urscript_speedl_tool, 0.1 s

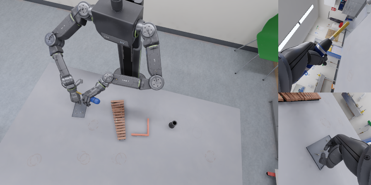R -407 1089 400, -3 100 8, 29 9 -95, 4, tips 15 27 90, 15 51 91, 5 36 62, -8 34 55, -18 33 50. L -270 863 295, -22 69 -69, 78 55 30, 0, tips 14 -47 101, 18 -58 104, 4 -34 103, -10 -49 102, -23 -48 91. Base. Camera 1137, 5 92 40, 100 -5 0

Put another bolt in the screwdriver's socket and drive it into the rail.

speedl(in_tool([-0.006, -0.004, 0.003, 0.00, 0.00, 0.00]), a=5) # right
rq_move(242) # right
set_thumb([0.000, 0.000, 0.000]) # right
set_index([0.000, 0.000, 0.000]) # right
set_middle([0.000, 0.000, 0.000]) # right
set_ring([0.000, 0.000, 0.000]) # right
set_little([0.000, 0.000, 0.000]) # right
speedl(in_tool([0.000, 0.000, 0.000, 0.00, 0.00, 0.00]), a=5) # left
rq_move(255) # left
set_thumb([0.000, 0.000, 0.000]) # left
set_index([0.003, -0.013, 0.008]) # left
set_middle([0.000, 0.000, 0.000]) # left
set_ring([0.000, 0.000, 0.000]) # left
set_little([0.000, 0.000, 0.000]) # left
set_base([0.038, -0.225, 0.33])
